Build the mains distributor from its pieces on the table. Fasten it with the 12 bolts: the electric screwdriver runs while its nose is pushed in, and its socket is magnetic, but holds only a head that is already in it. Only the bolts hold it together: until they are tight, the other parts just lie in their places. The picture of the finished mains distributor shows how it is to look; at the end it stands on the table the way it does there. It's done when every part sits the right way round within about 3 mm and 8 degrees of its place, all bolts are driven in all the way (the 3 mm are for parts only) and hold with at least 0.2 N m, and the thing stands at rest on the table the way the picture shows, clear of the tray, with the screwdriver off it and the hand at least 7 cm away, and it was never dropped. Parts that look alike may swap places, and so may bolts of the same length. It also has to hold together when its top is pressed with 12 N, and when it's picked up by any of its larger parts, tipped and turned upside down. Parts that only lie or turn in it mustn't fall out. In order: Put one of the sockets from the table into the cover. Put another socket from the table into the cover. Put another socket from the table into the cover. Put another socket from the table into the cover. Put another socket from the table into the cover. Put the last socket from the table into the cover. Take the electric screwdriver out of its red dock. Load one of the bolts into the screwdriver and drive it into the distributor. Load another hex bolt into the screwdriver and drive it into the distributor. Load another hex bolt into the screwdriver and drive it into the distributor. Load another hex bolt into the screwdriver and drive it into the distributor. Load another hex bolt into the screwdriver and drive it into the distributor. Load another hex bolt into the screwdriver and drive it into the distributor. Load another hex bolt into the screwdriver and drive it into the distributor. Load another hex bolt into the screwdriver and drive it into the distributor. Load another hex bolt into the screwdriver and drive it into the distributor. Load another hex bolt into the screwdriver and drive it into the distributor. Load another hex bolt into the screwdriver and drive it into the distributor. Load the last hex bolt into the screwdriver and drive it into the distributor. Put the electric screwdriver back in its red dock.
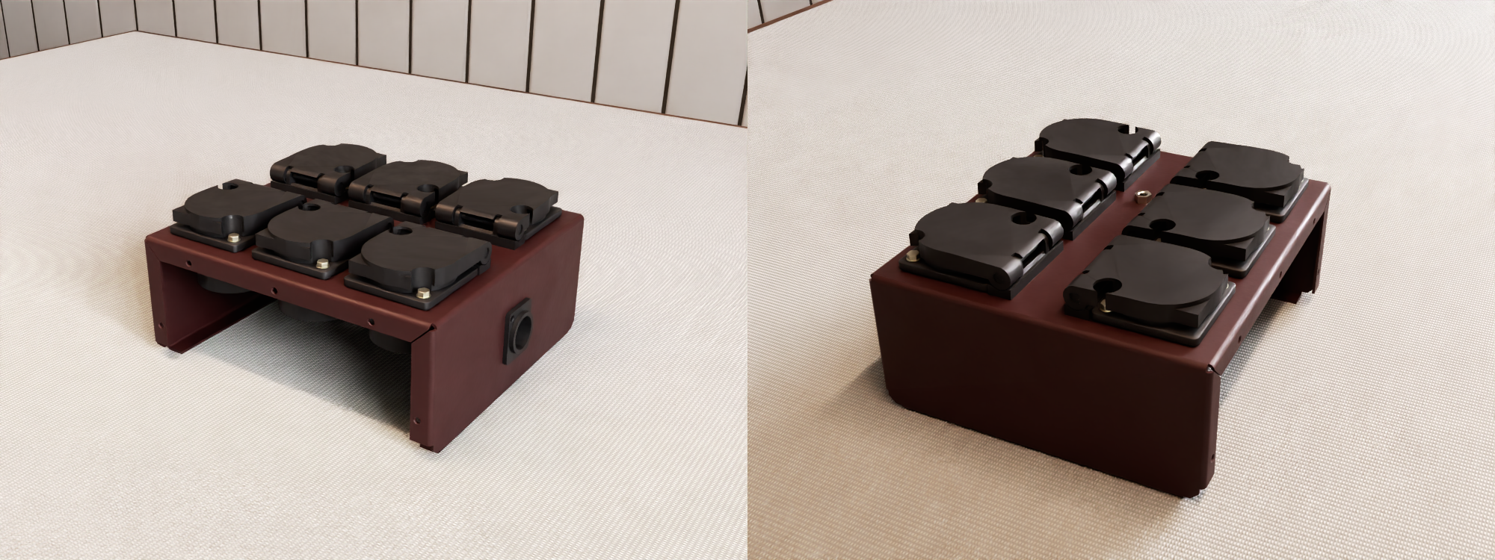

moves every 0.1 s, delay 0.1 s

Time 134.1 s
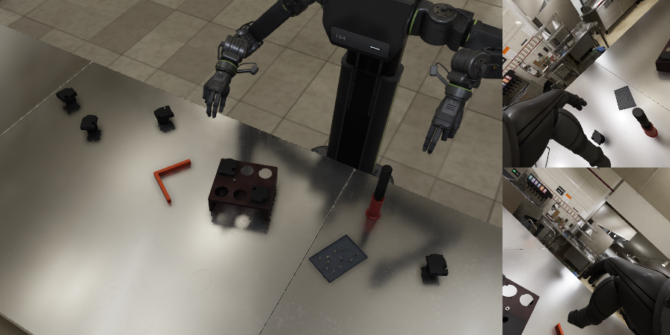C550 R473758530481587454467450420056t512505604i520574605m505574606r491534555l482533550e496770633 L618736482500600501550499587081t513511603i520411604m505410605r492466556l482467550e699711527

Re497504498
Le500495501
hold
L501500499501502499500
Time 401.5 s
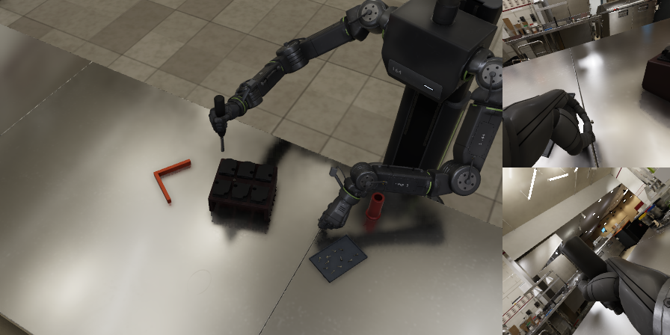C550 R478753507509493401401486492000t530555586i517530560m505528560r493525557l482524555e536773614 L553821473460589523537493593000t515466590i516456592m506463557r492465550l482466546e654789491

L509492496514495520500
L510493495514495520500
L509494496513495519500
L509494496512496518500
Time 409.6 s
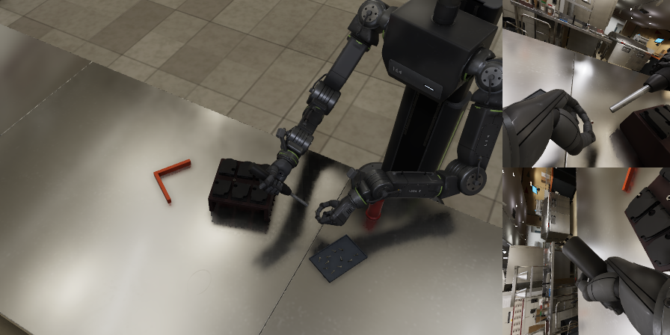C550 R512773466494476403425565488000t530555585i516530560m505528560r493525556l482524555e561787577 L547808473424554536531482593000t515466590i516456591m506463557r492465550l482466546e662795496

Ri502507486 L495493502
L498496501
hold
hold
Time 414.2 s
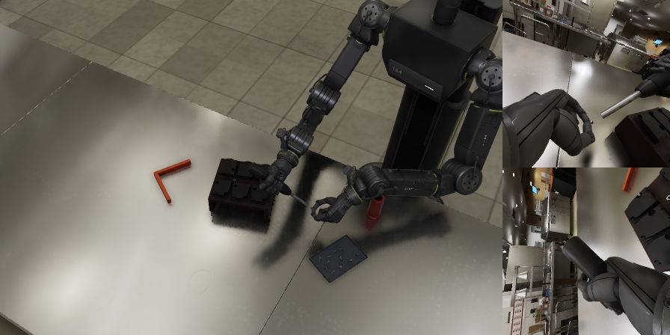C550 R512773466495476403425565488000t530555585i516530560m504528560r493525556l482524555e561787577 L545806473423553536531482593000t514466590i516456591m506463557r492465550l482466546e658794496

hold
hold
hold
Rt499506496
Rm500509488
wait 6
Rr498512487
hold
hold
Li500502499
hold
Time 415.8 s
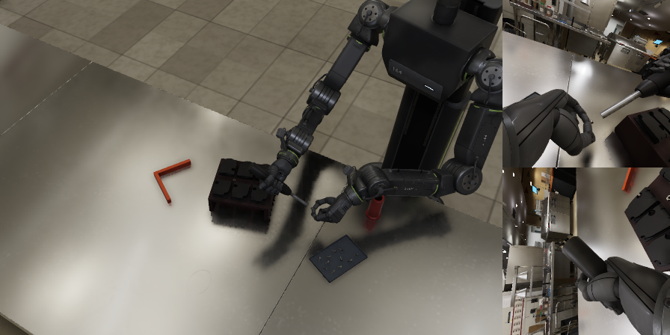C550 R512773466495476403425565488000t531555585i517530560m505528560r492525557l482524555e561787577 L545806473423553536531482593000t515466590i516456591m506463557r492465550l482466546e658794496

Ri501507486r499512486
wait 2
Rt498506497
L500499501
L499497502499500501500
L497495502499501501500
L496495502
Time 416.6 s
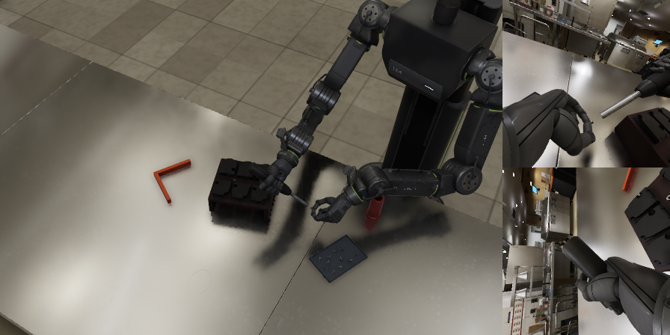C550 R512773466495476403425565488000t530555586i516530560m505528560r493525557l482524555e561787577 L544806473423553536531483593000t515466590i516456591m506463557r492465550l482466546e658794496

L496495501500502501500
L497496501500501501500
L498496500
Rt498507495
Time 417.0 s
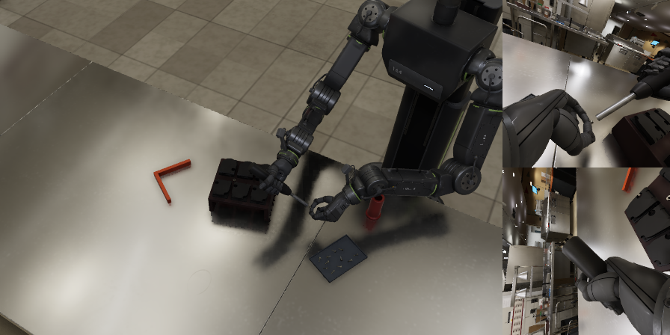C550 R512773466495476403425565488000t530555586i516530560m505528560r493525557l482524555e561787577 L543804474423553537533483593000t515466590i516456591m506463557r492465550l482466546e657793496

L500497501
hold
L500498501
hold
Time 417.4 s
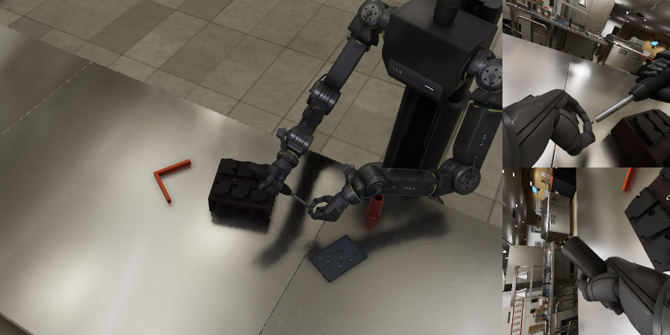C550 R512773466495476403425565488000t530555585i516530560m505528560r493525557l482524555e561787577 L542804473423553537533483593000t515466590i516456591m506463557r492465550l482466546e657793496

hold
L501499501
Rr499511485
hold
hold
Rt498506496
hold
hold
hold
hold
hold
hold
Rr498512486
hold
hold
hold
Ri502507486
hold
hold
hold
hold
Rr499512486
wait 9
Ri501507486 L500498501
L499497502
hold
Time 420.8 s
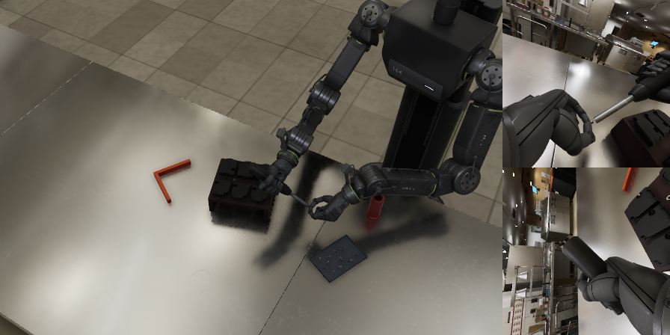C550 R512773466495476403425565488000t530555585i516530560m505528560r493525556l482524555e561787577 L542803473423552537533483593000t515466590i516456591m506463557r492465550l482466546e656793496

L499497502
hold
hold
L500498501
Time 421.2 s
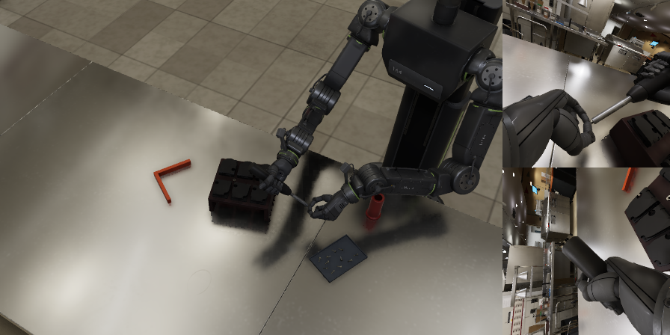C550 R512773466495476403425565488000t530555585i516530560m505528560r493525556l482524555e561787577 L542803474423553537533483593000t515466590i516456591m506463557r492465550l482466546e656793496

Rt498507496 L499498501
hold
Rm501509488
hold
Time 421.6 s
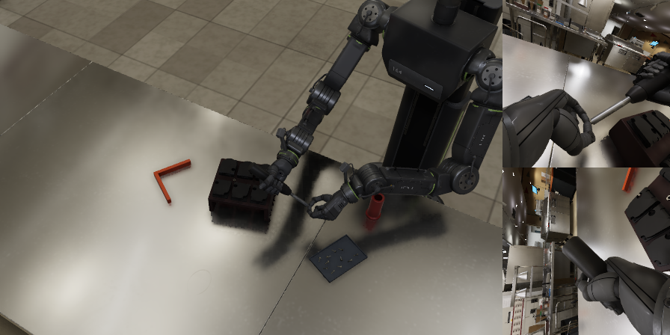C550 R512773466495476403425565488000t530555586i516530560m505528560r493525556l482524555e561787577 L541803474423552537533483593000t515467590i516456591m506463557r492465550l482466546e655793496

Rm500509488
hold
hold
hold
Ri502507486
hold
Rt498506496
hold
hold
hold
hold
hold
hold
hold
hold
hold
Rm499509488
hold
hold
hold
Ri501507486
Rm500509488
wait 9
Ri502507486
hold
hold
hold
hold
hold
Rm500509488l498511484
hold
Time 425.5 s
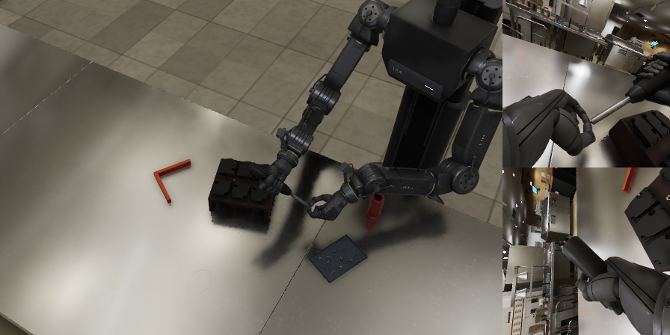C550 R512773466494475403425565488000t530555586i517530560m504528560r493525556l482524555e561787577 L541803474423552537533483593000t515467590i516456591m506463557r492465550l482466546e655793496

hold
hold
hold
hold
hold
Rl499510483
hold
hold
hold
Ri501507486
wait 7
Rl500511482
hold
Ri502507486
hold
hold
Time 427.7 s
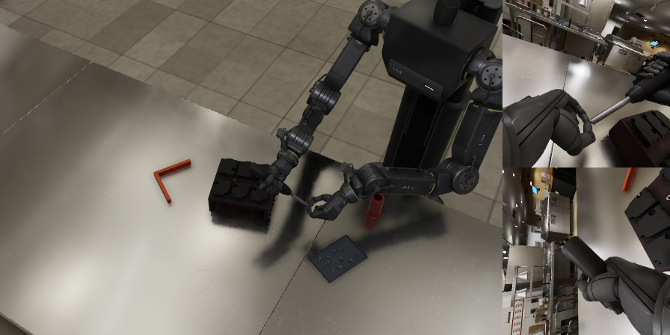C550 R512773466494475403425565488000t530555585i517530560m505528560r493525556l482524555e561787577 L541803474423552537533483593000t515467590i516456591m506463557r492465550l482466546e655793496

hold
hold
Rl499510483
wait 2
Rl499510483
L500499501
Lt500499500i500501500
Lt500501500i500499500
hold
Lt500502500i500498500
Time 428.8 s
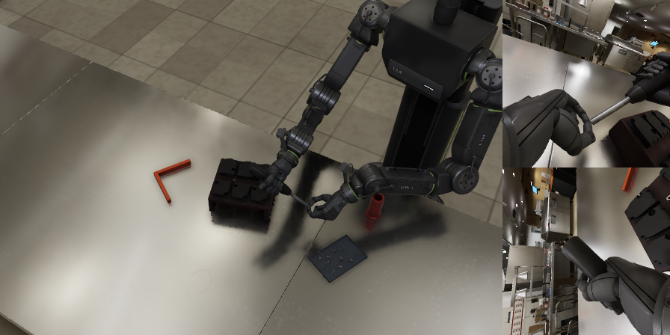C550 R512773466495475403424564488000t530555585i517530560m505528560r493525556l482524555e561787577 L541802474423552537533483593000t515467590i516456591m506463557r492465550l482466546e655793496

Lt500503500i499497500
Lt500503500i499495500m500500502r500500502l500500501
Lr500501503
Lt500502500r500502503l500500501
Ri501507486 Lm500500502r500501503l500500501
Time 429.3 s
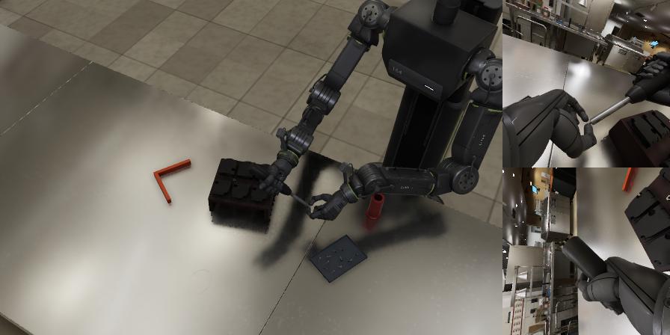C550 R512773466495476403425564488000t530555585i517530560m505528560r493525556l482524555e561787577 L541803474423552537533483593001t515470590i515451591m506463559r492465552l482466547e655793496

Ll501501503
L502499501m500500502
Rt499506497l498510483 L503500501
R497494501
R492488502 Lm500500501
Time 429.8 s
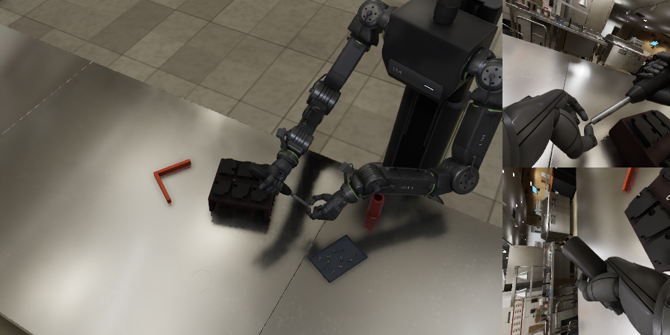C550 R512773466495475403425565488000t530555586i516530560m505528560r493525556l482524555e561787577 L541803474423553537533483593002t515472590i515450592m506463561r492466555l483467550e655793496

R488479503501500503500e484488500
R486473505502500507500l499511483
R482474506503500512500
R479481508504500517500 L501499501
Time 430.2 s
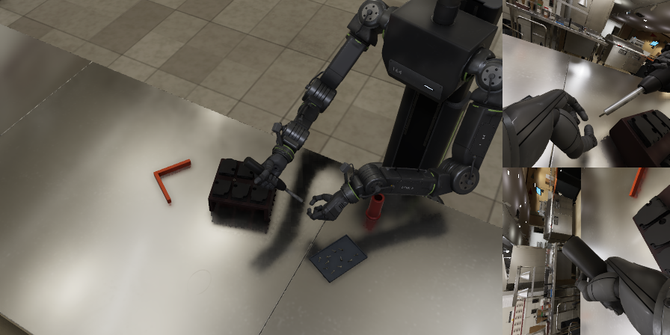C550 R508767467496476403422561488000t531554586i516530560m505528560r493525556l482524555e558785577 L542803474423552537533483593002t515472590i515450592m506463562r492466555l483467550e656793496

R476488509504500521500t498506495l499511482
R475492510504500523500i502507486
R475493510504500523500
R475494510504500523500
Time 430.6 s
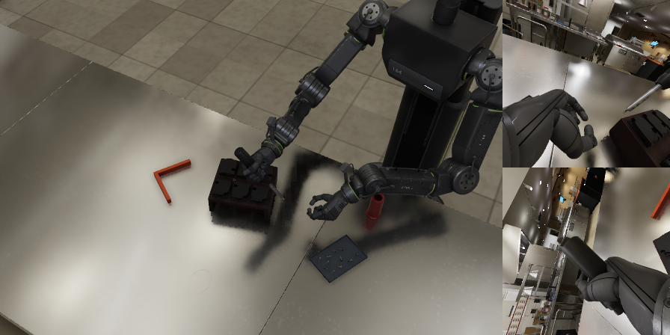C550 R500763469501480402410542491000t530555585i517530560m505528560r493525556l482524555e552781580 L542803474423552537533483593002t515472590i515450592m506463562r492466555l483467550e656793496

R475493510504500523500
R474493510505500523500
R474493510505501523500
R474493510504501523500
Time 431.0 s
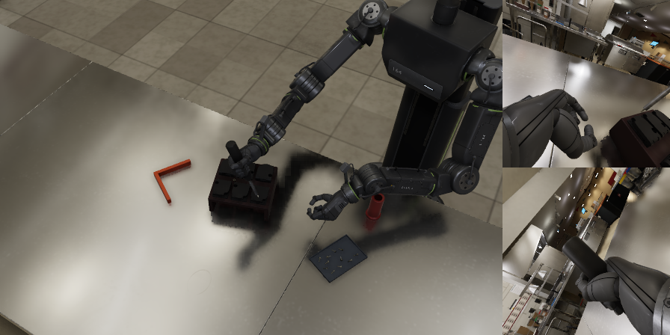C550 R491761472506486401402516492000t530555585i517530560m505528560r493525556l482524555e547777582 L542803474423553537533483593002t515472590i515450592m506463562r492466555l483467550e656793496

R476495510504500521500
R478496509504500519500t498506497
R484502507503500514500
R491508505502500509500
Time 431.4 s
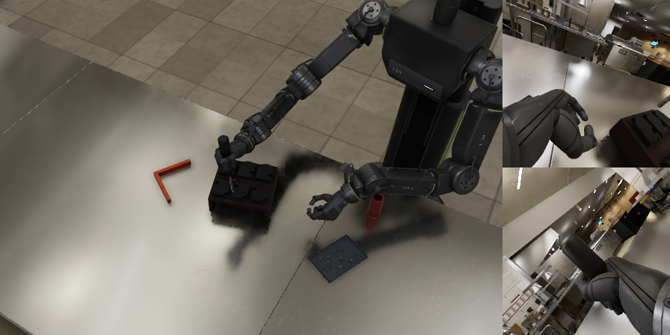C550 R482760475509492401401492492000t530555585i517530560m505528560r493525556l482524555e544774582 L542803474423553537533483593002t515472590i515450592m506463562r492466555l483467550e656793496

R497510502i501507486
R500508501501501502500
Rr498512486
R501501501
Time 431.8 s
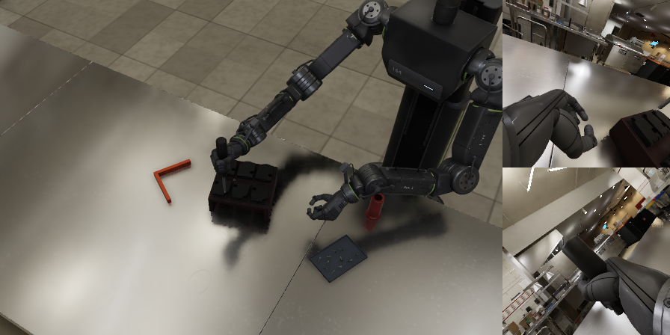C550 R480764476509493401401487492000t530555586i516530560m505528560r493525556l482524555e544773580 L542803474423553537533483593002t515472590i515450592m506463562r492466555l483467550e656793496

hold
hold
hold
hold
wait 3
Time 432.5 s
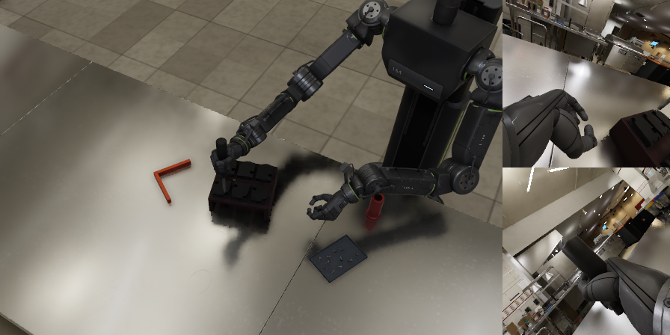C550 R480764476508493401401487493000t530555586i516530560m505528560r492525556l482524555e545774580 L542803474423553537533483593002t515472590i515450592m506463562r492466555l483467550e656793496

hold
hold
Rl500511483
Rr499512486
hold
hold
Ri502507486
hold
Rl499511483
hold
hold
hold
hold
Rl498510483
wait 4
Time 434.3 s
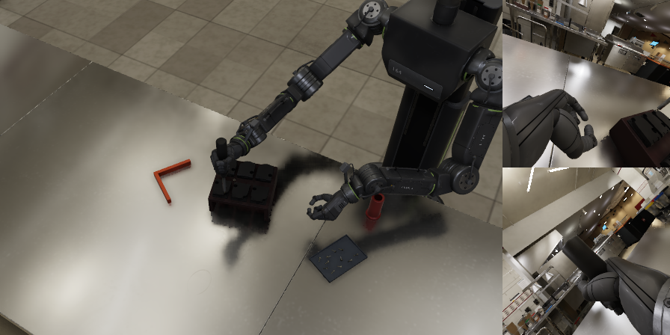C550 R480764476508493401401487493000t530555586i516530560m505528560r493525556l482524555e545774580 L542803474423553537533483593002t515472590i515450592m506463562r492466555l483467550e656793496

Ri501507486l499511483
hold
hold
hold
Rl500511483
hold
Rl499511483
hold
Rt498506497
hold
hold
Rt498506496
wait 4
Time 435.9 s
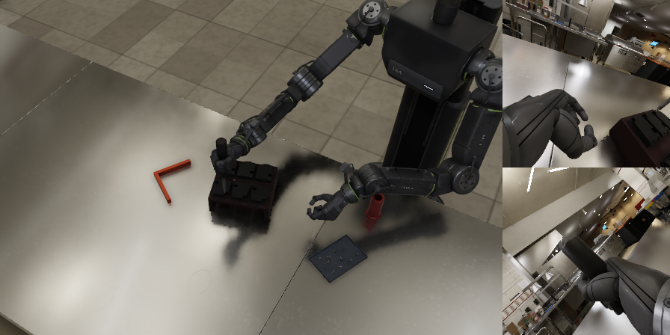C550 R480764476508493401401487493000t530555586i517530560m505528560r493525556l482524555e545774580 L542803474423553537533483593002t515472590i515450592m506463562r492466555l483467550e656793496

Ri502507486
hold
Rt498506496
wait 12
Ri501507486
hold
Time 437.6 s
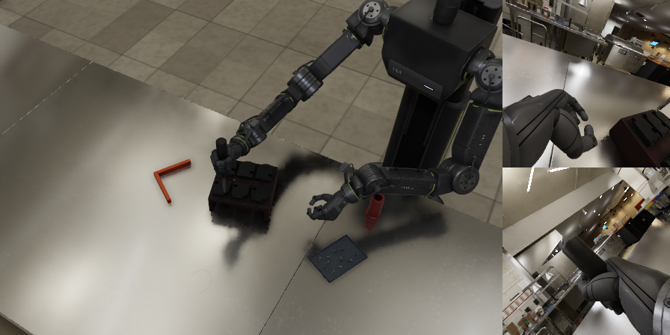C550 R480764476508493401401487493000t530555586i517530560m505528560r493525556l482524555e545774580 L542803474423553537533483593002t515472590i515450592m506463562r492466555l483467550e656793496

hold
R502499501
R503503500
R504506500m500509489
R503508500
R502508501
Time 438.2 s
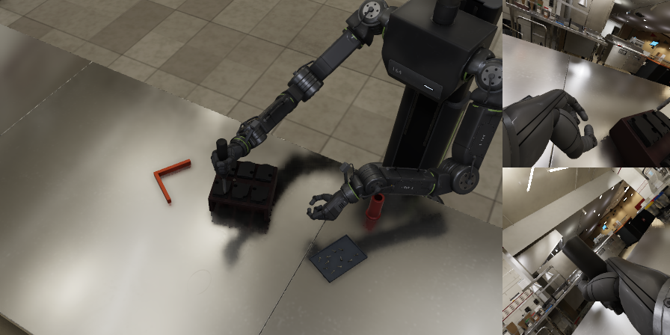C550 R481765476508493401401487493000t530555586i516530560m505528560r493525556l482524555e546774580 L542803474423553537533483593002t515472590i515450592m506463562r492466555l483467550e656793496

R502506501
hold
R502501500
R502501500m500509488
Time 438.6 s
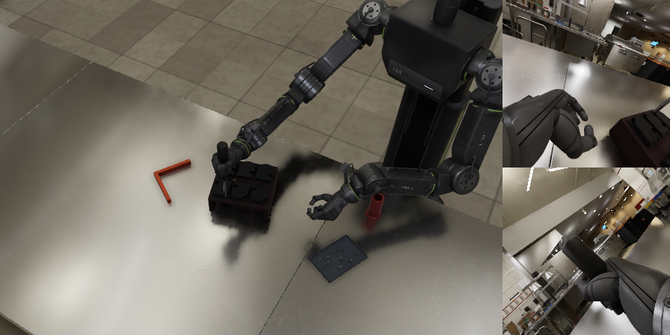C550 R481768476508493401401487493000t530555586i516530560m505529560r493525556l482524555e547775579 L542803474423553537533483593002t515472590i515450592m506463562r492466555l483467550e656793496

Rl498510483
R502500501i502507486
R502500501
R501501501
R501501501
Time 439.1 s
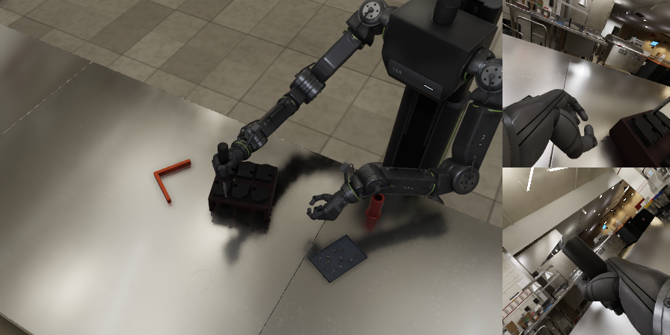C550 R481768475508493401401486493000t530555586i517530560m505529560r493525556l482524555e547775578 L542803474423553537533483593002t515472590i515450592m506463562r492466555l483467550e656793496

Rl499511483
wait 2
Rl499511483
hold
Rt499505497
hold
R501500501
R501498501
R501497501i501507486
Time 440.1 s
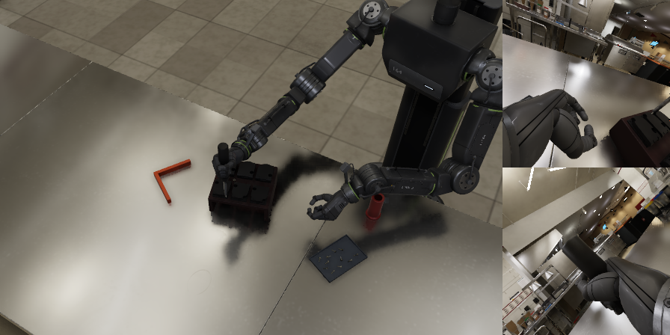C550 R481768475509494401401486492000t531555586i517530560m505529560r493525556l482524555e547775578 L542803474423552537533483593002t515472590i515450592m506463562r492466555l483467550e656793496

R501496502
R501496502
R501496501
R502498500
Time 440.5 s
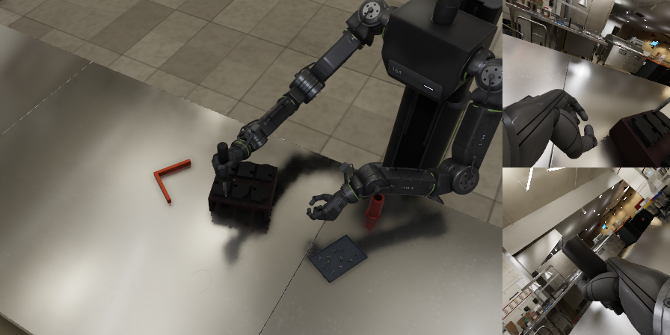C550 R481768475508494401401487493000t531555586i517530560m505529560r493525556l482524555e547775579 L541803474423553537533483593002t515472590i515450592m506463562r492466555l483467550e656793496

R502499500
hold
R502500501
hold
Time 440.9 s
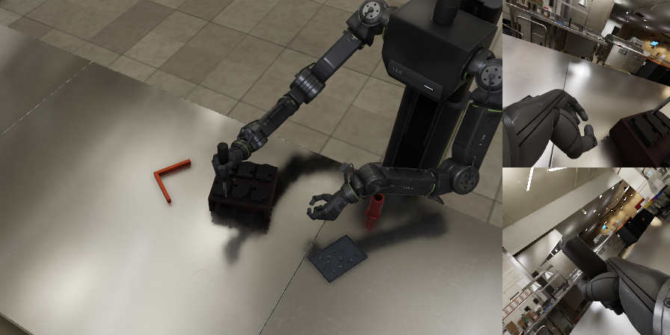C550 R481768475508493401401487493000t531555586i517530560m505529560r493525556l482524555e547775578 L542803474423553537533483593002t515472590i515450592m506463562r492466555l483467550e656793496

R502500501t498505497
hold
Rm499508487
R501500501
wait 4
Rm500509488
hold
Rt497506497
R501496501
R501492501
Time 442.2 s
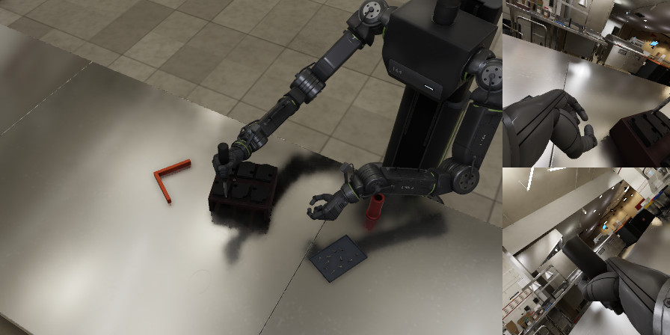C550 R481768475508494401401486492000t530555586i516530560m504528559r493525556l482524555e547775578 L542803474423552537533483593002t515472590i515450592m506463562r492466555l483467550e656793496

R501486502
R501483502t498506496
R502486502
hold
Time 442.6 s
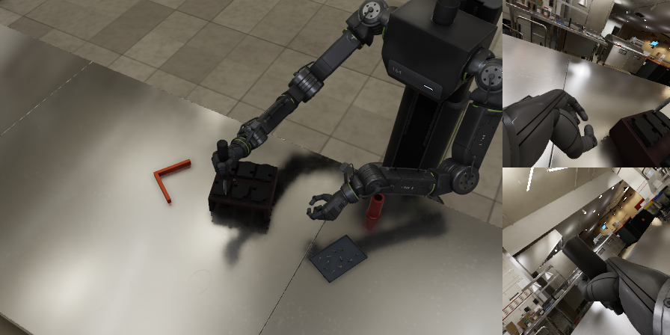C550 R481765476508493401401487493000t530555586i516530560m504528560r493525556l482524555e546775580 L541803474423553537533483593002t515472590i515450592m506463562r492466555l483467550e656793496

hold
hold
hold
hold
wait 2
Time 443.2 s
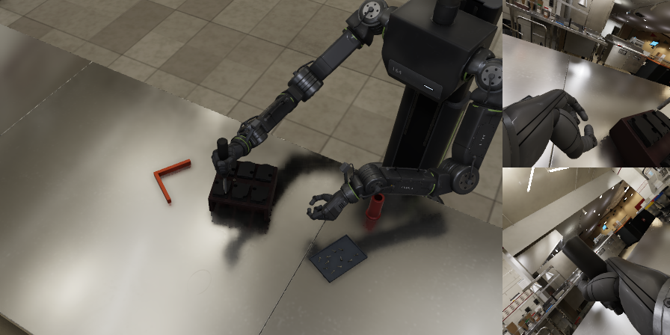C550 R481764476508493401401487493000t530555586i516530560m504528560r493525556l482524555e545774580 L542803474423553537533483593002t515472590i515450592m506463562r492466555l483467550e656793496

Rt499506496
hold
hold
hold
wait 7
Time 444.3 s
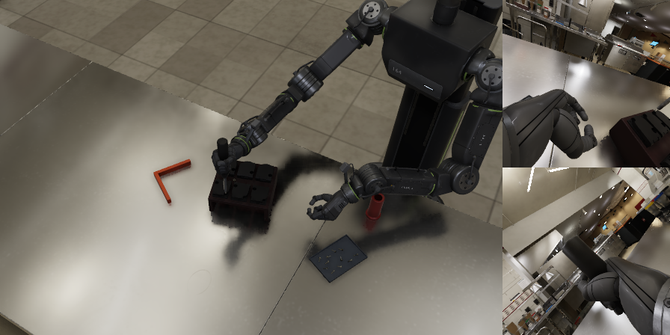C550 R481764476508493401401487493000t530555586i516530560m504528560r493525556l482524555e545774580 L542803474423553537533483593002t515472590i515450592m506463562r492466555l483467550e656793496

hold
hold
hold
Rt498506496m500509489
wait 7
Rt498505497i502507487
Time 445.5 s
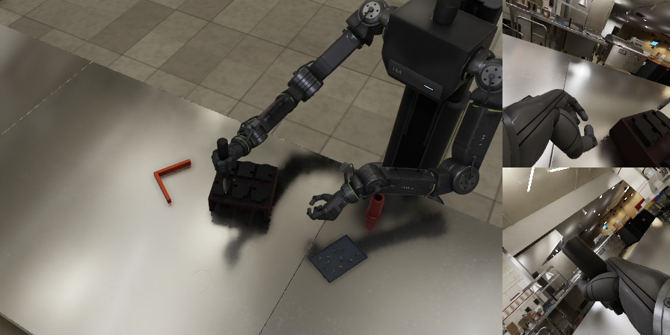C550 R481764476508493401401487493000t530555585i516530560m505529560r493525556l482524555e545774580 L542803474423553537533483593002t515472590i515450592m506463562r492466555l483467550e656793496

hold
hold
Rm500509488
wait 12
Ri501507486
hold
hold
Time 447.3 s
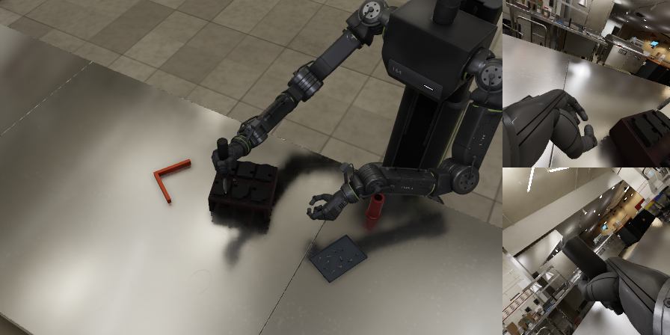C550 R481764476508493401401487493000t530555585i516530560m505529560r493525556l482524555e545774580 L542803474423553537533483593002t515472590i515450592m506463562r492466555l483467550e656793496

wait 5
Rm500508487
hold
R501501501r498512486
R501504500
R501507500
R502508500
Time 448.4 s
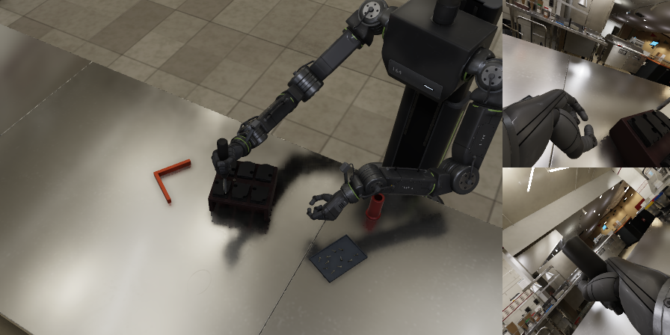C550 R481765476508493401401487493000t530555585i516530560m505528559r492525556l482524555e546774580 L542803474423553537533483593002t515472590i515450592m506463562r492466555l483467550e656793496

R502507501m500509488
hold
R502502501i502507486
hold
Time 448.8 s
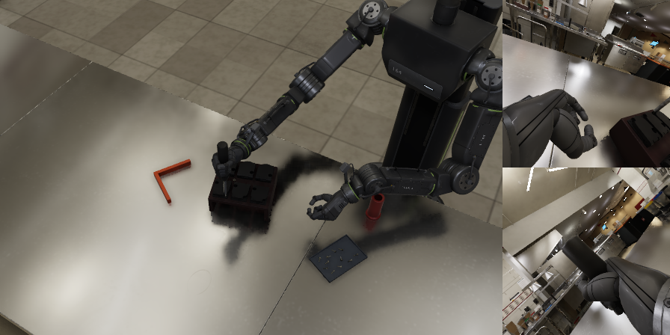C550 R481768476508493401401487493000t530555585i516530560m505528559r492525556l482524555e547775579 L542803474423553537533483593002t515472590i515450592m506463562r492466555l483467550e656793496

R501501500
R501500501r499512486
R501501501
hold
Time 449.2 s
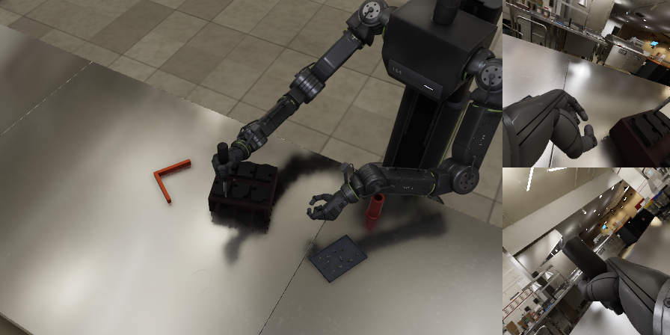C550 R481768475508493401401487492000t530555585i517530560m505528559r492525556l482524555e547775578 L542803474423553537533483593002t515472590i515450592m506463562r492466555l483467550e656793496

R501501501
hold
hold
hold
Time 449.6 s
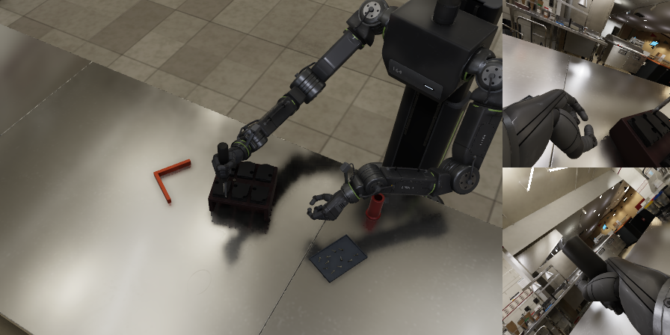C550 R481768475509493401401486492000t530555585i517530560m505528559r493525556l482524555e547775578 L542803474423552537533483593002t515472590i515450592m506463562r492466555l483467550e656793496

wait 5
R501499501
R502497501
R502496502
R502496502i501507486
hold
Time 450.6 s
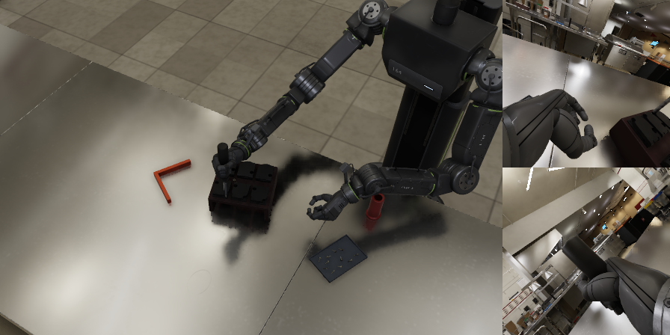C550 R481768475508494401401487493000t530555585i517530560m505528559r493525556l482524555e547775579 L541803474423553537533483593002t515472590i515450592m506463562r492466555l483467550e656793496

R502497501
hold
R501500500
hold
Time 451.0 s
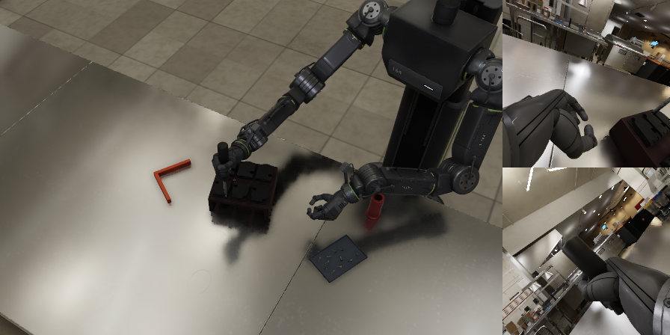C550 R481768476508493401401487493000t530555585i516530560m505528559r493525556l482524555e547775579 L542803474423553537533483593002t515472590i515450592m506463562r492466555l483467550e656793496

R501500501
hold
R502500502
R502501501l499511484
Rm499509489
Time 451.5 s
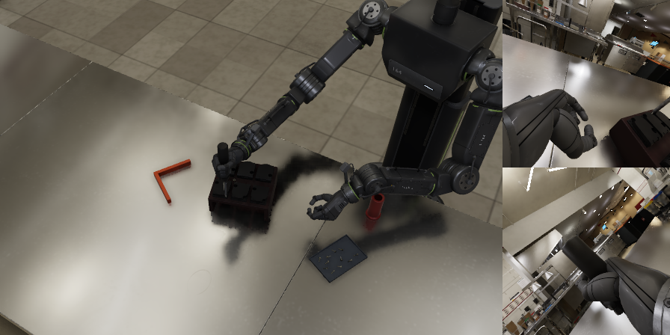C550 R481769476508493401401487493000t530555585i516530560m505528559r493525556l482524555e547775579 L542803474423553537533483593002t515472590i515450592m506463562r492466555l483467550e656793496

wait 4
R501498501
Rm500509488
hold
hold
R502500501
R502501501
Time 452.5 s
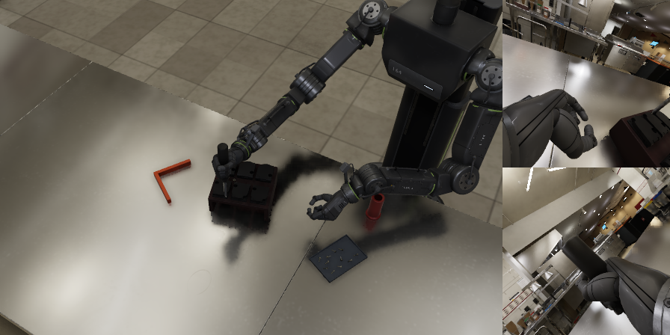C550 R481769475508493401401487493000t530555585i516530560m504529560r493525556l482524555e547775578 L542803474423553537533483593002t515472590i515450592m506463562r492466555l483467550e656793496

R501502501
R501502500l499510483
R501502500
R502502500m500509488
